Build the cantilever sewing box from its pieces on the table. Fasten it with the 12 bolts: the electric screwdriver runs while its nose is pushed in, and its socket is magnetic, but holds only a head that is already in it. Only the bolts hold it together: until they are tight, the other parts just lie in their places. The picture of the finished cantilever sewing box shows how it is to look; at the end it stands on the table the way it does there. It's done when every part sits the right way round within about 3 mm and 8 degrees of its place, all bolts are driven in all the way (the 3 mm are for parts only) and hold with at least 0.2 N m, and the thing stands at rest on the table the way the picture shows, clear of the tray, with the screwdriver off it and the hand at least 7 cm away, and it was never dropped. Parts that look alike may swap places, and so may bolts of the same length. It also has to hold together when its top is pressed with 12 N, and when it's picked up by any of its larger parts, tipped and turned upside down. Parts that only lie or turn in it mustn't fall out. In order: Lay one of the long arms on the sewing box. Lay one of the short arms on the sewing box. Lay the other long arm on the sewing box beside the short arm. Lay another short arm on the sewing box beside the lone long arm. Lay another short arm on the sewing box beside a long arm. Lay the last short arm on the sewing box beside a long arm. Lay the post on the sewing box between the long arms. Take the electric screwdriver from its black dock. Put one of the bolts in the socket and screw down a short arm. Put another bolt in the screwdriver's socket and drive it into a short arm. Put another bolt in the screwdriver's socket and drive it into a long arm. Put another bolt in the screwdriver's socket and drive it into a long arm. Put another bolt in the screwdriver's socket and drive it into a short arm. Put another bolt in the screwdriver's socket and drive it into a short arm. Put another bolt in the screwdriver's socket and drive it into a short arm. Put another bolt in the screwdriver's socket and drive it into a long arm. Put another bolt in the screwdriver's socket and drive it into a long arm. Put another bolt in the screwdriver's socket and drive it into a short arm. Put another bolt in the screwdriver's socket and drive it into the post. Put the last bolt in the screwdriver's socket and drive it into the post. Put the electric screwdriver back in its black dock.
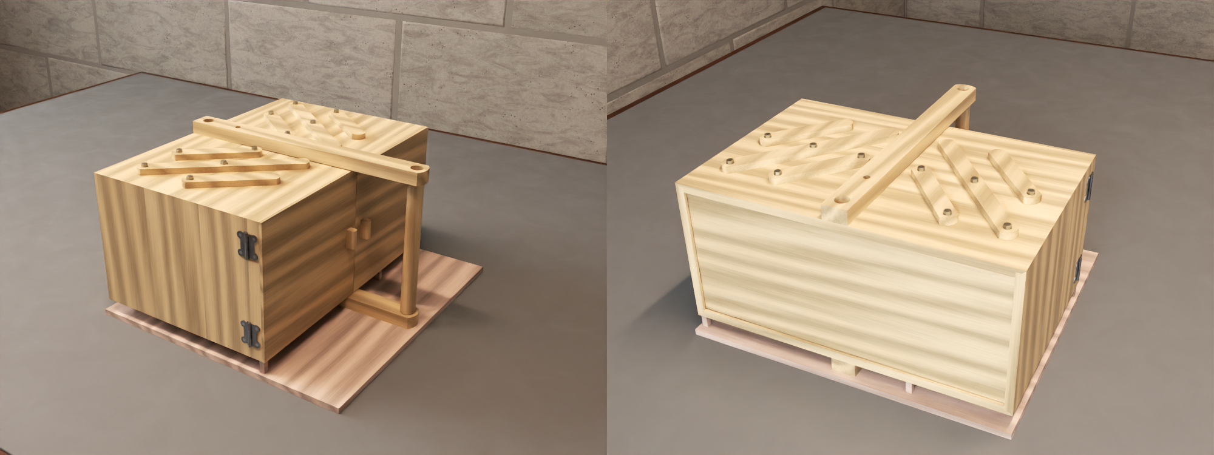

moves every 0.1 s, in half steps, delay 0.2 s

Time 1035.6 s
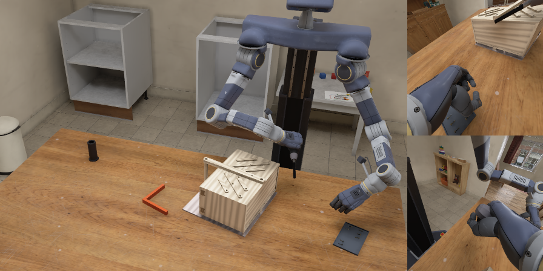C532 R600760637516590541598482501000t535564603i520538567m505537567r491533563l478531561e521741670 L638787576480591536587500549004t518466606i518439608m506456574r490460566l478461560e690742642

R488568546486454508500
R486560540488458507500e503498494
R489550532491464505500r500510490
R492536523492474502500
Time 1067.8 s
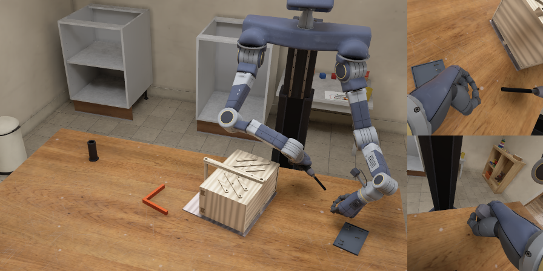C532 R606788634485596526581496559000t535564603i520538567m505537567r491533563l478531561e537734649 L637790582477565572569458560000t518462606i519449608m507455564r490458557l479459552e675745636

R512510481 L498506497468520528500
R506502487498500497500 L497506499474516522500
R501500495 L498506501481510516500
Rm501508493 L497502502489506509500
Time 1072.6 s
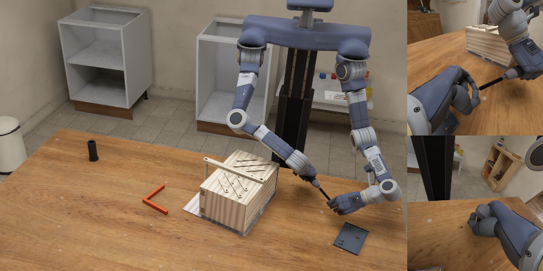C532 R609794628487596525581496559000t535564603i520538567m506537567r491533563l479531561e542733646 L635791583466576555590509543000t518462606i519449608m507455564r490458557l479459552e675747639

Ri500507492 L496502505
L496500505497500499500
L499498505494498497500
R498496501 L499498505491496492500i501503498
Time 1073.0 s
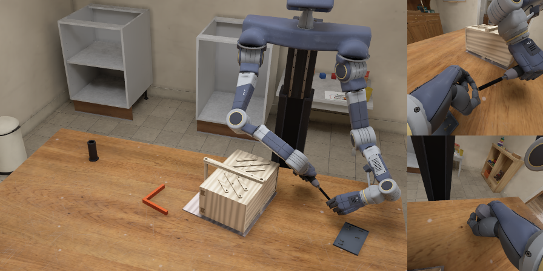C532 R609794628487596525581496559000t535564603i520538567m506537567r491533563l479531561e542733646 L634791583466576555590509543000t517462606i519449608m507455564r490458557l479459552e674747640

L499496505490494490500
Rl499510487 L500496504488494491500
L499496503487494489500t501496498
L498496504487494489500
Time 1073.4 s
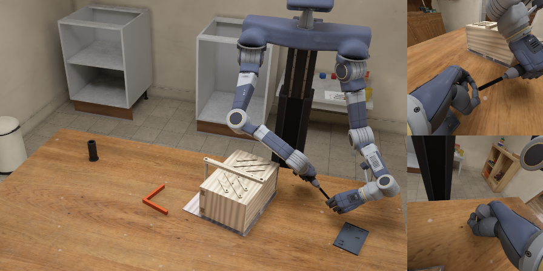C532 R609794628487596525580496559000t535564603i520538567m506537567r491533563l478531561e542733646 L634791583468582548589507546000t517461605i519448609m507455564r490458557l479459552e673750645

Ri501507492 L499496505487494494500
L499496505489496497500
Rl499510486 L500496504493498500500
hold
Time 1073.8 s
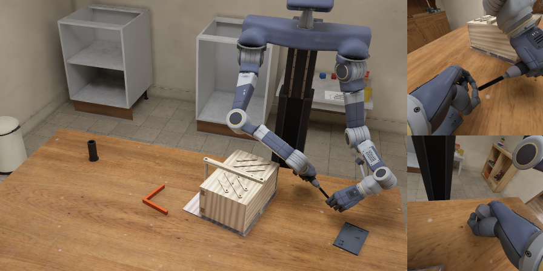C532 R609794628487596525581496559000t535564603i520538567m506537567r491533563l478531561e542733646 L634791583472587539587506549000t517461605i520448609m507455564r490458557l479459552e672751649

L498500504505502493500
L497502502507502489500
L498500501505502493500
L500498500
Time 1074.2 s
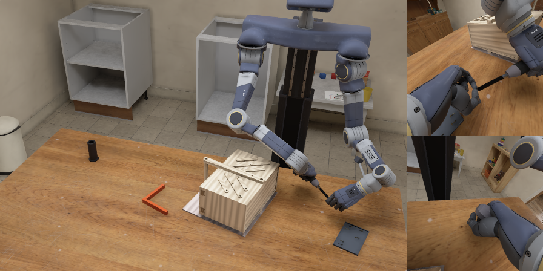C532 R609794628486596525581496559000t535564603i520538567m506537567r491533563l478531561e542733646 L635791583475589539587503549000t518461605i520448609m507455564r490458557l479459552e671752650

L503500498497500502500
L505500497496498505500
L504500495497498506500t501497498i500504497
hold
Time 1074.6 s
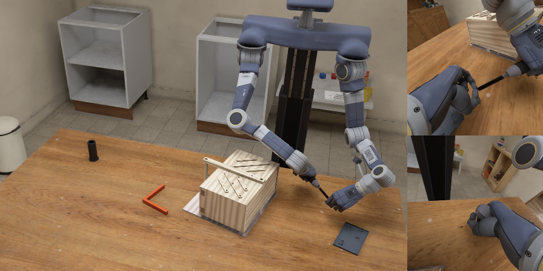C532 R609794627486596526581496559000t535564603i520538567m506537567r491533563l478531561e542732645 L635791583476589539588502548000t518461606i520448609m507455564r490458557l479459552e672751649

hold
Li501504498
hold
Rr498510489
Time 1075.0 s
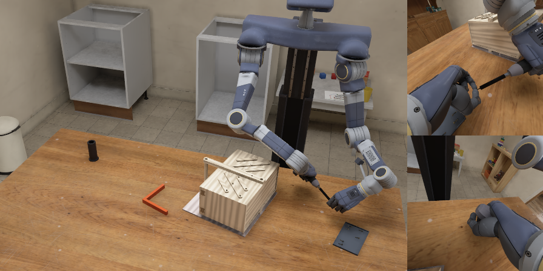C532 R609794627486596526581496559000t535564603i520538567m506537567r491533563l478531561e542732645 L635791582473589538587505549000t518461606i519448608m507455564r490458557l479459552e672751649

Rl500510486
hold
hold
hold
Rr499510490
hold
hold
hold
hold
hold
Rl499510485
hold
hold
Rm500508493
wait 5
Rr499510490
Rl500511486
hold
hold
hold
Lt500497499
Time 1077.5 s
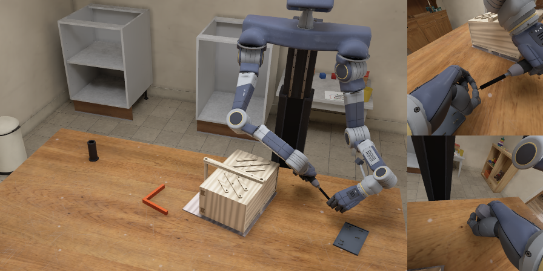C532 R609794628486596525581496559000t535564603i520538567m506537567r491533563l478531561e542733646 L635791582473589538587505549000t518461606i519449608m507455564r490458557l479459552e672751649

hold
Rm499507492
hold
Li500504497
Rl499510486
Li501504497
hold
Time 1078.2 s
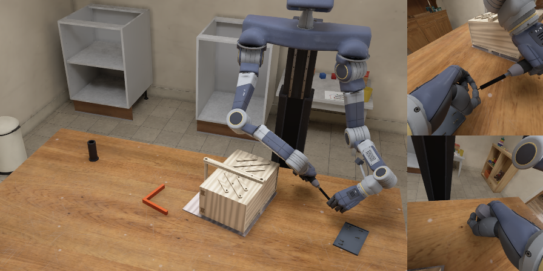C532 R609794628486596525581496559000t535564603i520538567m505537567r491533563l478531561e542732646 L635791582473589538587505549000t518462606i519449608m507455564r490458557l479459552e672751649

hold
Rm500507493
Lt500496498
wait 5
Rr499511491
hold
Rm500507493 Lt501496498
hold
Rr499510490
hold
Li501503498
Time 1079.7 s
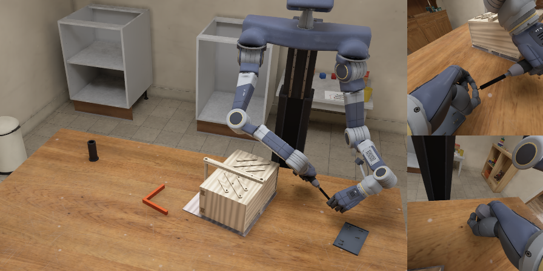C532 R609794628487596525581496559000t535564603i520538567m505537567r491533563l478531561e542733646 L635791582473589538587505549000t518462606i519449608m507455564r490458557l479459552e672751649

hold
hold
hold
R498498501500502500500
hold
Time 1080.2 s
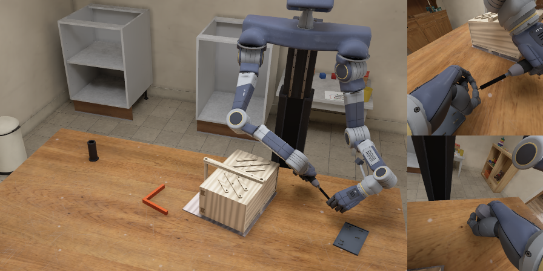C532 R609794628487596525581496559000t535564603i520538567m505537567r491533563l478531561e542733646 L635791582473589538587505549000t518462606i520449608m507455564r490458557l479459552e672751649

Li500504498
hold
Rm501507492
hold
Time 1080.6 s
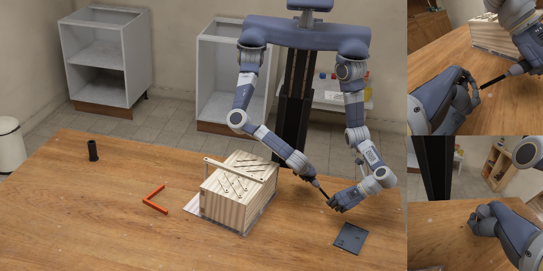C532 R609794627486596526581496559000t535564603i520538567m505537567r491533563l478531561e542732646 L635791582473589538587505549000t518461606i520449608m507455564r490458557l479459552e672751649

hold
Rl500511486
hold
Rm500507493
hold
Rm499507493
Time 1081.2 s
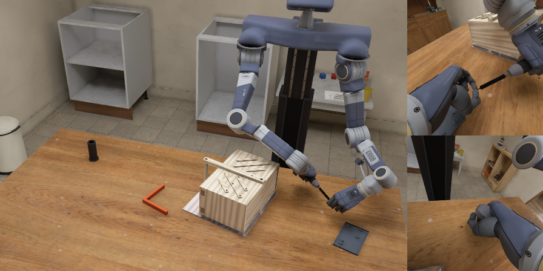C532 R609794627486596526581496559000t535564603i520538567m505537567r491533563l478531561e542732645 L635791582473589538587505549000t518462606i520449608m507455564r490458557l479459552e672751649

hold
hold
Rl499510486
hold
hold
hold
Li500503499
Lt501496497
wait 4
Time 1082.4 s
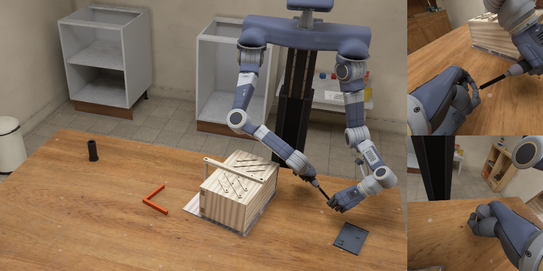C532 R609794627486596526581496559000t535564603i520538567m505537567r491533563l478531561e542732645 L635791582473589538587505549000t518462606i519449608m507455564r490458557l479459552e672751649

Lt499498500i501504497
Rr498510489
hold
hold
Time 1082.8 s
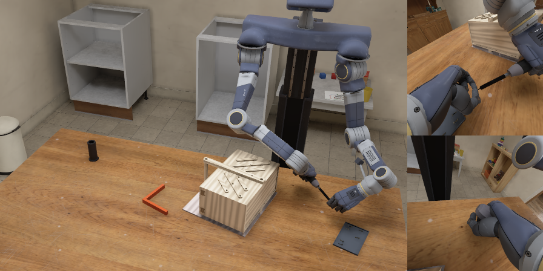C532 R609794628486596526581496559000t535564603i520538567m505537567r491533563l478531561e542732645 L635791582473589538587505549000t518460605i519449608m507455564r490458557l479459552e672751649

hold
R499496503497500499500r499510490
hold
hold
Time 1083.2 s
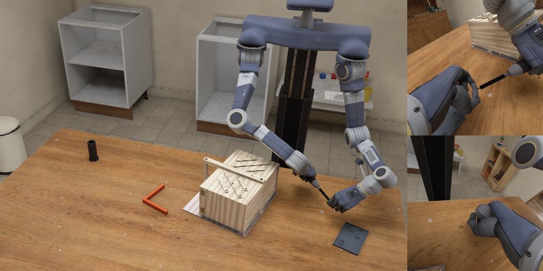C532 R609794627486596526581496558000t535564603i520538567m505537567r490533563l478531561e542732645 L635791582473589538587505549000t518460605i519450608m507455564r490458557l479459552e672751649

hold
Rm500507492
hold
hold
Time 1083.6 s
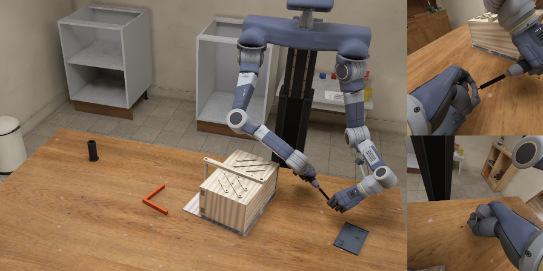C532 R609794628486596526581496559000t535564603i520538567m505537567r491533563l478531561e542732646 L635791582473589538587505549000t518460605i519450608m507455564r490458557l479459552e672751649

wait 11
Rm500508493
hold
hold
hold
hold
Rr499511491
hold
hold
hold
Rr499510490
hold
Rm500507492
hold
hold
hold
hold
hold
hold
hold
hold
Rl500511486
hold
hold
hold
hold
hold
hold
hold
Rl499510486
hold
Rm499507493
hold
hold
hold
Rr498510489
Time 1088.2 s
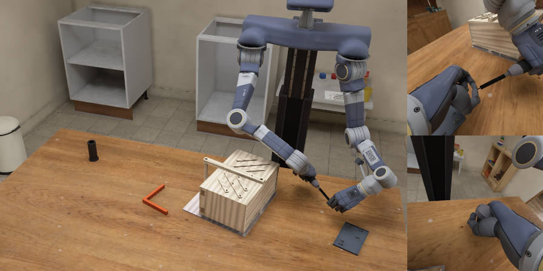C532 R609794628486596526581496559000t535564603i520538567m505537567r491533563l478531561e542732646 L635791582473589538587505549000t518460605i519450608m507455564r490458557l479459552e672751649

hold
hold
hold
Rm500507492r499510490
hold
hold
hold
hold
hold
hold
hold
Rm500508493
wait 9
Rm501507492
hold
Rr499510490
hold
Rm500507493
hold
Rm499507493
hold
hold
Rr499511491
hold
hold
hold
hold
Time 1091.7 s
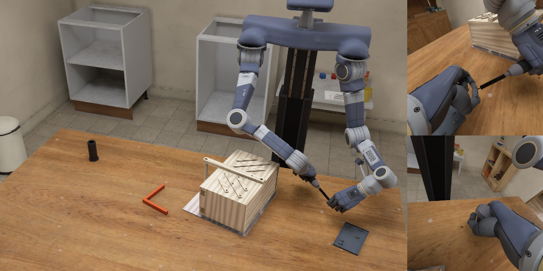C532 R609794628486596526581496559000t535564603i520538567m505537567r490533563l478531561e542732645 L635791582473589538587505549000t518460605i519450608m507455564r490458557l479459552e672751649

Rr499510490
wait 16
Rm500507492
hold
hold
hold
hold
hold
Rl500511486
hold
Rr498510489
hold
hold
hold
Rr499510490
hold
hold
hold
Rm500508493
Rl499510486
hold
hold
hold
hold
hold
hold
hold
hold
hold
hold
Rm500507492
hold
hold
hold
hold
hold
hold
hold
hold
Rr499511491
hold
hold
hold
hold
Rr499510490
hold
hold
hold
hold
hold
Rm499508493
hold
hold
hold
hold
hold
hold
hold
Rm500507492
hold
hold
hold
hold
hold
hold
hold
hold
Rm500507493
hold
hold
hold
hold
Rr498510489
hold
hold
hold
Rr499510490
hold
hold
hold
hold
hold
hold
hold
hold
hold
hold
hold
hold
hold
Rm501507492
hold
hold
hold
Rm500507493
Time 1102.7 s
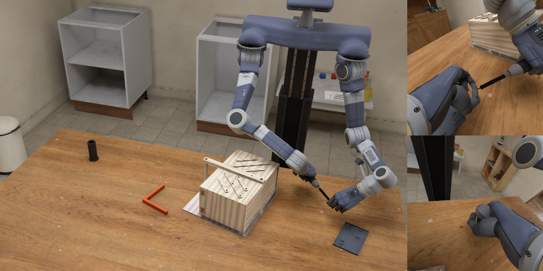C532 R609794628486596526581496559000t535564603i520538567m505537567r491533563l478531561e542732645 L635791582473589538587505549000t518460605i519450608m507455564r490458557l479459552e672751649

hold
Rm499507493
hold
hold
hold
Rr499511491
hold
hold
hold
hold
Rr499510490
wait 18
Rm500507492
hold
hold
hold
Rr499510489
hold
hold
hold
Rl500511487
hold
Rr499510490
hold
hold
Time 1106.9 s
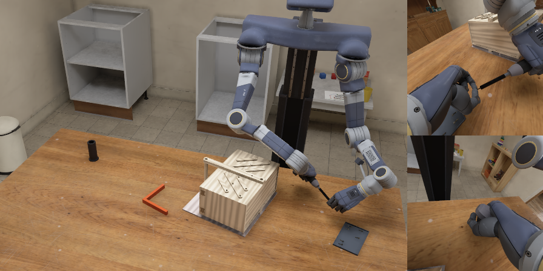C532 R609794628486596526581496559000t535564603i520538567m506537567r491533563l478531561e542732646 L635791582473589538587505549000t518460605i519450608m507455564r490458557l479459552e672751649

Rm500507493
hold
Rl499510486
hold
hold
hold
Rr498510490
hold
hold
hold
hold
hold
Rr499510490
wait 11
Rl499510485
hold
hold
hold
hold
hold
Rr499511491
hold
Rl500510486
hold
hold
Rr499510490
hold
hold
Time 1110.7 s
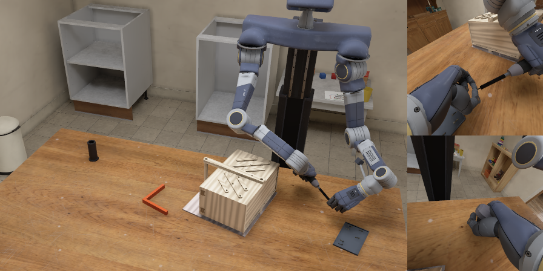C532 R609794628486596526581496559000t535564603i520538567m506537567r491533563l478531561e542732645 L635791582473589538587505549000t518460605i519449608m507455564r490458557l479459552e672751649

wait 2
Li500502498r500500501
Lt500501500i500498499m500500502r500500503l501501502
Lt500505501i499492500m500501507r500501503l501502506
Lt500507502i499491501m500501509r500502507l500501504
Rm499507492 Lt500506501i499493501
Lr500500504l500500502
Lr500500502l500501502
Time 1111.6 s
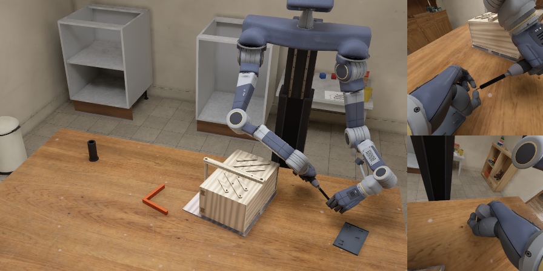C532 R609794628486596526581496559000t535564603i520538567m506537567r491533563l478531561e542732646 L635791582473589538587505549001t518465606i518441608m507456572r490460563l479460557e672751649

Ll500500502
hold
L500494500l500500501
R498496504 L502490499
R497496506 L502486496
R494494510m500507493 L502480496
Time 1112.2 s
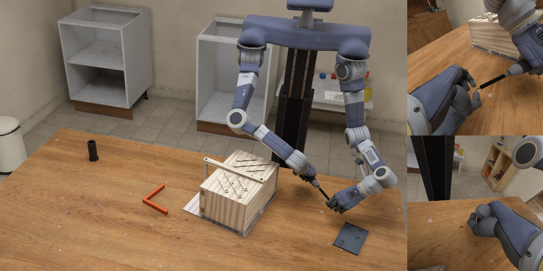C532 R609794628486596526581496559000t535564603i520538567m505537567r491533563l478531561e542733646 L636791581473589538587505549004t518467606i518440608m507456574r490460566l479461559e672751648

R491490517500502500500 L502474496
R489484520503508498500 L501468495
R489476518507514496500 L500464496499500498500
R492464514510520497500 L502466499
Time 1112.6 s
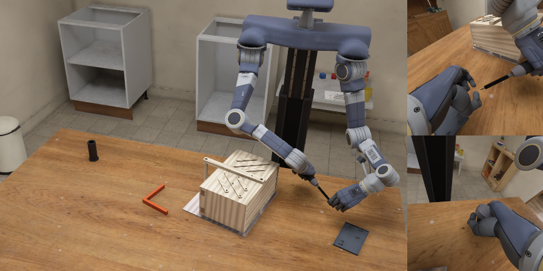C532 R608792630486595527582496557000t535564603i520538567m505537567r491533563l478531561e539734648 L637786580473589538587505549004t518467606i518440608m507456574r490460566l479461559e673750647

R494452510514528496500r499510489 L502468499499500498500
R494440501519534493500 L501476497501500497500
R494430494521538492500 L501486497500500496500
R492424491524538493500e473504518 L501500495
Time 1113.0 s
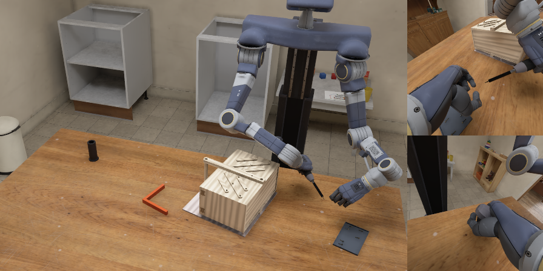C532 R607784633495592538591488541000t535564603i520538567m505537567r491533563l478531561e533737654 L637779579475589537587504549004t518467606i518440608m507456574r490460566l479461559e674749645

R487418489525538492500m500507492 L501514495499500498500
R483414487524538490500 L502522496498500497500
R480414486524538490500 L501526497500500496500
R476414486524536490500e477500520 L502526499
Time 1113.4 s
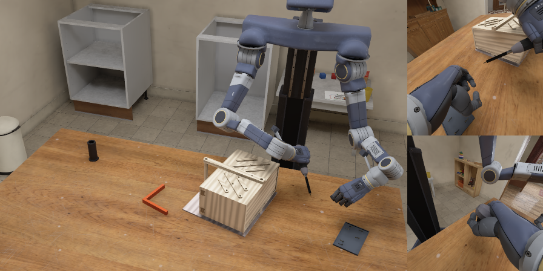C532 R606766631514583554597478509000t535564603i520538567m505537567r491533563l478531561e528739659 L638781577477590537587502549004t518467606i518440608m507456574r490460566l479461559e674749644

R472414484524534490500 L502520499498500497500
R468416484523532489500r499510490 L502514499
R460420486523532489500 L499508498
R454422488523532489500
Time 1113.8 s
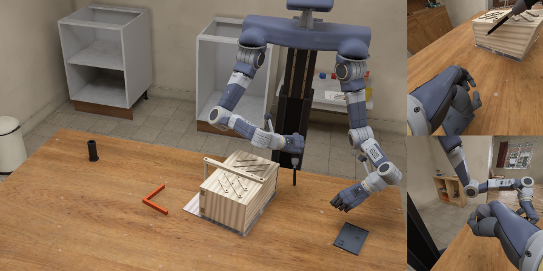C532 R601746627536570562593472477000t535564603i520538567m505537567r491533563l478531561e523739665 L638786576479591537587500549004t518467606i518440608m507456574r490460566l479461559e674749644

R449426492524530486500e480504530 L499500503
R446430494523530484500r498510490
R440436496523530484500
R436448500525530483500
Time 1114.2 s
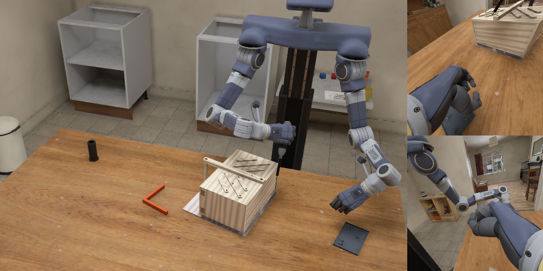C532 R591729624558553562581471450000t535564603i520538567m505537567r491533563l478531561e519741673 L638787576479591537587500549004t518467606i518440608m507456574r490460566l479461559e674749644

R432462507525528483500m500508493
R437476511521526485500
R447492512518522487500
R460504511513514490500
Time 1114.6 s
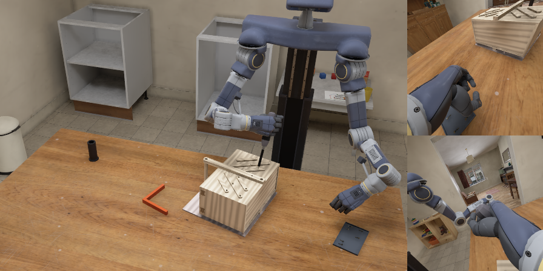C532 R577718624577532555563473427000t535564603i520538567m505537567r490533563l478531561e521746684 L638787576479591537587500549004t518467606i518440608m507456574r490460566l479461559e674749644

R476510510506508494500e507508524
R487512505503504498500r499510491
R495510503
R501508502
